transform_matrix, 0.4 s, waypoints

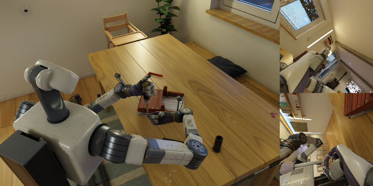R 431 -170 202, -78 51 36, 28 80 -52, 0, tips 19 41 106, 19 54 107, 7 45 63, -11 43 56, -22 42 51. L 397 -199 414, -71 -66 25, -70 65 -29, 0, tips 68 -94 80, 22 -49 87, 5 -44 82, -11 -42 79, -29 -46 75. Base. Camera -293 -539 1037, 68 38 -63, 43 -90 -7
right matrix: 0.554 0.281 -0.783 0.431 0.310 0.804 0.508 -0.170 0.772 -0.525 0.358 0.202; gripper: 0.000; thumb: 0.019 0.041 0.106; index: 0.019 0.054 0.107; middle: 0.007 0.045 0.063; ring: -0.011 0.043 0.056; little: -0.022 0.042 0.051
left matrix: -0.031 -0.704 -0.710 0.397 0.377 0.649 -0.661 -0.199 0.926 -0.288 0.245 0.414; gripper: 0.000; thumb: 0.068 -0.094 0.080; index: 0.022 -0.049 0.087; middle: 0.005 -0.044 0.082; ring: -0.011 -0.042 0.079; little: -0.029 -0.046 0.075
base: 0.000 0.000 0.000

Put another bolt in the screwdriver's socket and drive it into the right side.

right matrix: 0.554 0.281 -0.784 0.430 0.310 0.804 0.508 -0.169 0.773 -0.524 0.358 0.209; thumb: 0.021 0.054 0.098; index: 0.021 0.042 0.099; little: -0.021 0.041 0.051
left matrix: -0.035 -0.703 -0.711 0.396 0.374 0.650 -0.661 -0.199 0.927 -0.289 0.240 0.414; thumb: 0.065 -0.095 0.080; index: 0.022 -0.048 0.083; middle: 0.005 -0.044 0.078; ring: -0.011 -0.042 0.076; little: -0.029 -0.045 0.074
